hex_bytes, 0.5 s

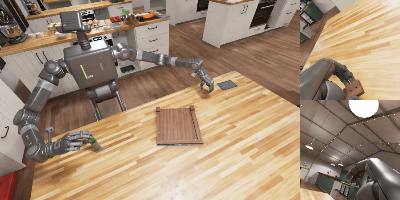R -316 554 349, 87 41 28, 46 -88 -14, 48, tips 15 15 124, 24 78 125, 6 79 125, -10 40 65, -22 39 59. L 375 746 849, 0 100 0, -82 0 57, 24, tips 15 -27 124, 24 -66 126, 6 -66 125, -10 -43 56, -22 -42 51. Base. Camera 850, -5 69 72, 100 7 0

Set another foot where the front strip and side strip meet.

7EF7F37EE8008008007E88008008008008008008008008008008008008008008008178067F0800800800E7A8008008008008008008008008008008008008008008007CC8D8728
